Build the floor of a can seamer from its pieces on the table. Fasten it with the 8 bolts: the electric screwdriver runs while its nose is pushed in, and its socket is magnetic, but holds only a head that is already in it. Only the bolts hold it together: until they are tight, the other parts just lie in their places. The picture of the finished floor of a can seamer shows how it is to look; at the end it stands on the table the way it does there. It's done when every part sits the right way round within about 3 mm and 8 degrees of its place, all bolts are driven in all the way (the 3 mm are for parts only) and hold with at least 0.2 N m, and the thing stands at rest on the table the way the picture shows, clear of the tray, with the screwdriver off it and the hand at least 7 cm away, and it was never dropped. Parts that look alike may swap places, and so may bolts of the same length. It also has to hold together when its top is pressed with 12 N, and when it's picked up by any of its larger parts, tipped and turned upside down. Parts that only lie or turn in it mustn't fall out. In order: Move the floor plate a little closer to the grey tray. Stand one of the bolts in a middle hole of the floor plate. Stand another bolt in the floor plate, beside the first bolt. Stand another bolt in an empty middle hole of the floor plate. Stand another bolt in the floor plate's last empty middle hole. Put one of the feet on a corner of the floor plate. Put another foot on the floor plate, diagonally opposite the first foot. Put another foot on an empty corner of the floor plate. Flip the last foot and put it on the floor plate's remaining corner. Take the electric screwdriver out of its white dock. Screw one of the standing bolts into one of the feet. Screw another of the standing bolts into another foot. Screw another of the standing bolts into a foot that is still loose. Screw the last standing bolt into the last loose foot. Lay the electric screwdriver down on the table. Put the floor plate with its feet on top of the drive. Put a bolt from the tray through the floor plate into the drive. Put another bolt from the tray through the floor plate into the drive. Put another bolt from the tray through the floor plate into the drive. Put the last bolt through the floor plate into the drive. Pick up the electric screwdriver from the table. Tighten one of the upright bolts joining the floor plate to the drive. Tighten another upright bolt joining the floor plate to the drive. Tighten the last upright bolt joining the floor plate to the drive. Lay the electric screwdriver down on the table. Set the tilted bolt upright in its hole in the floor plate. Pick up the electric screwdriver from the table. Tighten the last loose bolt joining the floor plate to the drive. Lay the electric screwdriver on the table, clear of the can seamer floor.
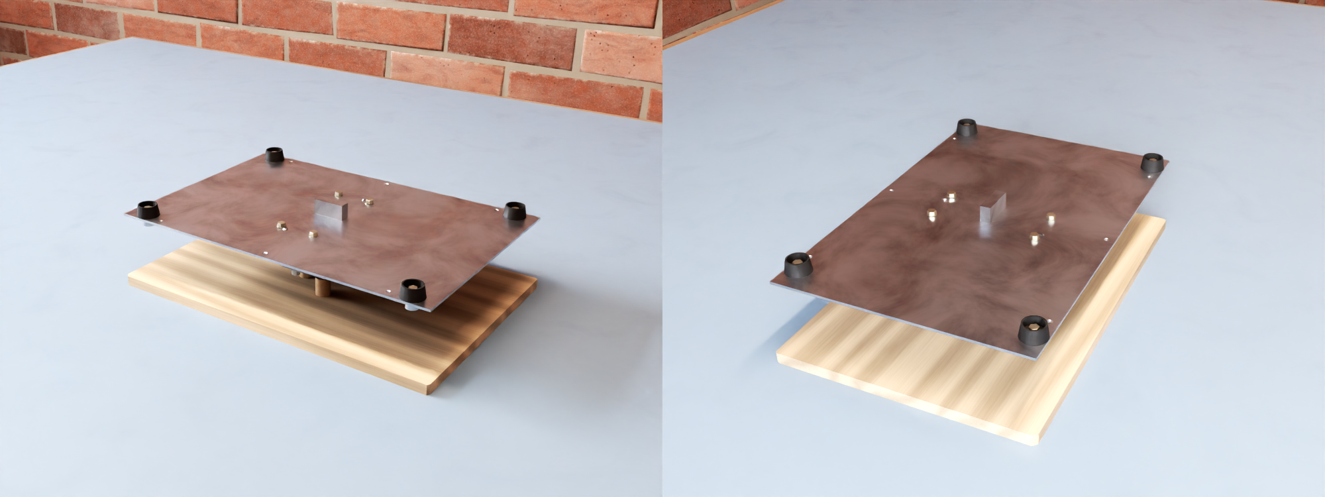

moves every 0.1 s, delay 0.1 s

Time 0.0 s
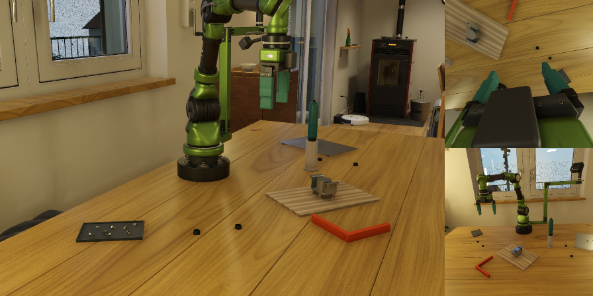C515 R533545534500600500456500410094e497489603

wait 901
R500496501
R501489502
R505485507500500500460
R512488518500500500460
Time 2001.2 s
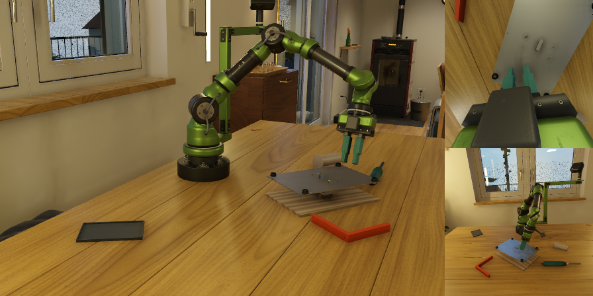C515 R589592570479592468416500554020e542510629

R474501478488502508500
R476501481491502506500
R478502484494501504500
R483505488497501503500
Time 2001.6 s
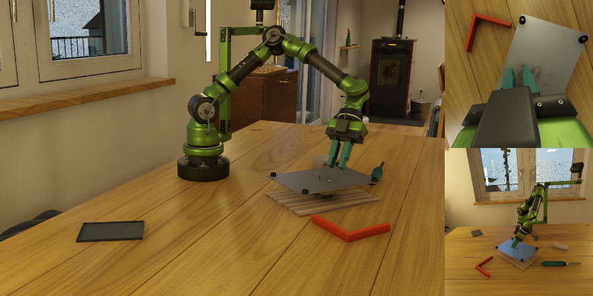C515 R578593561469583454418500557020e543511633

R489507492
R494505496499500500500
hold
hold
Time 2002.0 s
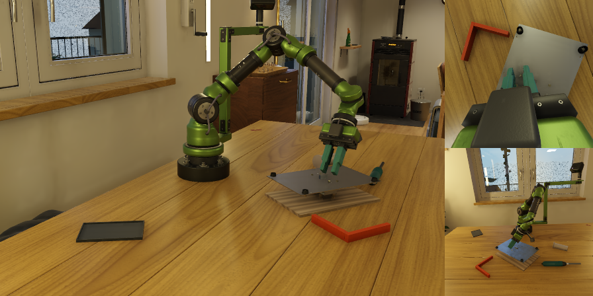C515 R573595558467582453418500557020e543512633

R500500500
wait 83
R500501500500501500491
R500504500500503500500
R500507500500506500500
R500508501501508500500
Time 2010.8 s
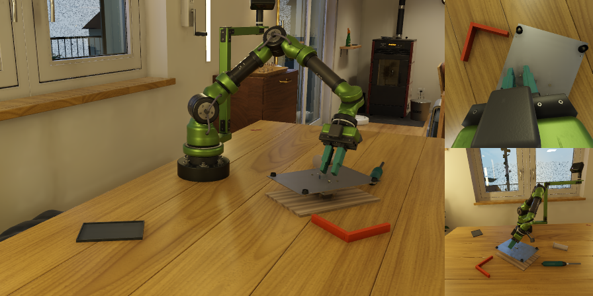C515 R573596558466582453419500559020e544512633

R500507501501508500500
R500506500500505500500
R500505500
R500503501
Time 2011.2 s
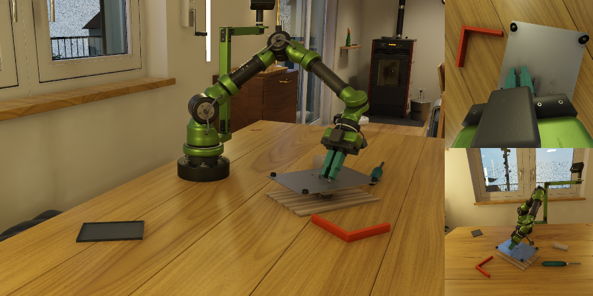C515 R573599558462582458426500567011e547516631

R500502500
hold
R500501500500500500489
hold
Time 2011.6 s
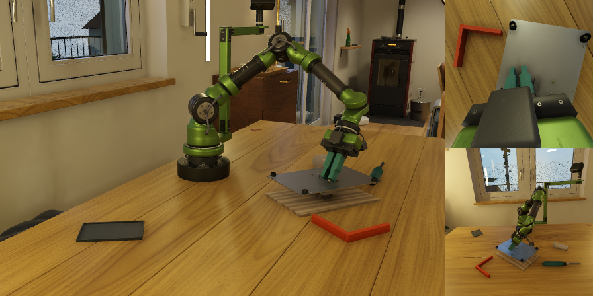C515 R573600558462582458426500567011e547516631

hold
hold
hold
hold
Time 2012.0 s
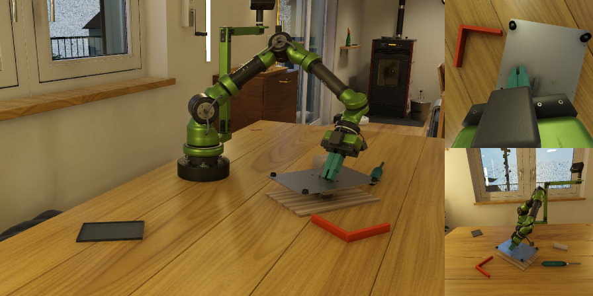C515 R573600558462582458426500567005e547516631

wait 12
R500499500
R501499501
R501498501
R501497501
R501497501
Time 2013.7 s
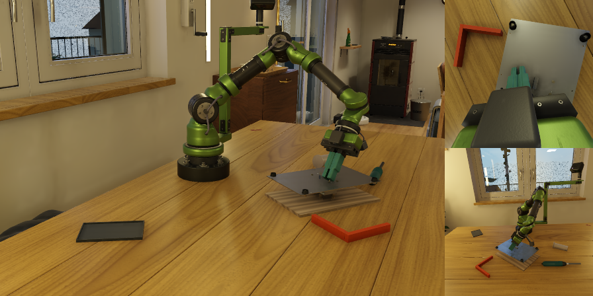C515 R573600558462582458426500567004e547516632

R502497502
R502497502
R501497501
hold
